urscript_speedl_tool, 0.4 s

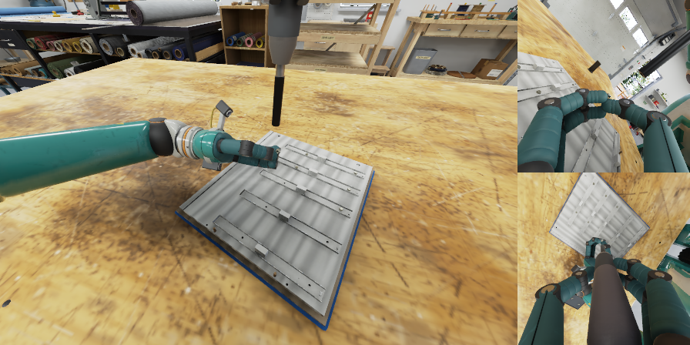R 23 -12 222, -2 100 -5, 12 -4 -99, 21, tips 0 -19 143, 12 21 146, -12 18 146. L 34 182 216, 95 -4 -31, -24 -71 -66, 0, tips 0 6 128, 12 -4 130, -12 -4 130. Base. Head 15 45. Camera 277, 0 71 71, 100 0 0

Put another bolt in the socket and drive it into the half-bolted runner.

speedl(in_tool([0.016, -0.001, 0.045, 0.05, -0.02, 0.79]), a=5) # right
rq_move(244) # right
set_thumb([0.000, 0.000, 0.000]) # right
set_index([0.000, 0.000, 0.000]) # right
set_middle([0.000, 0.000, 0.000]) # right
speedl(in_tool([0.000, 0.000, 0.000, 0.00, 0.00, 0.00]), a=5) # left
rq_move(255) # left
set_thumb([0.000, 0.000, 0.000]) # left
set_index([0.000, 0.000, 0.000]) # left
set_middle([0.000, 0.000, 0.000]) # left
set_base([0.000, 0.000, 0.000])
set_head([0.00, 0.00])
